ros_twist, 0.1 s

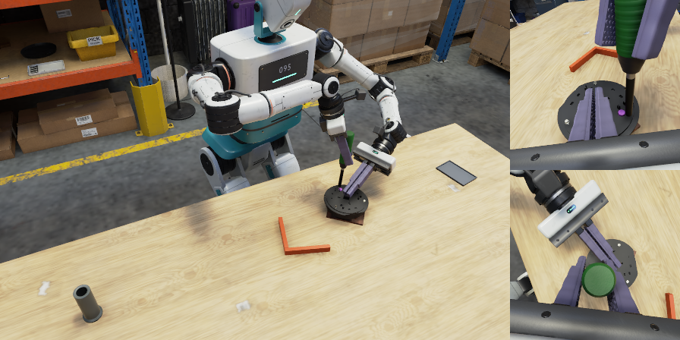R 435 21 169, 26 28 -93, 74 -68 0, 30. L 478 -1 69, 14 -90 -42, -99 -15 -1, 3. Base. Camera 1021 -776 927, -61 46 -65, 60 80 0

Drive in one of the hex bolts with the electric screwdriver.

right_twist: {linear: {x: 0.000, y: 0.000, z: 0.000}, angular: {x: 0.00, y: 0.00, z: 0.00}}
right_gripper: {position: 0.000}
left_twist: {linear: {x: 0.000, y: 0.000, z: 0.000}, angular: {x: 0.00, y: 0.00, z: 0.00}}
left_gripper: {position: 0.007}
cmd_vel: {linear: {x: 0.000, y: 0.000}, angular: {z: 0.00}}
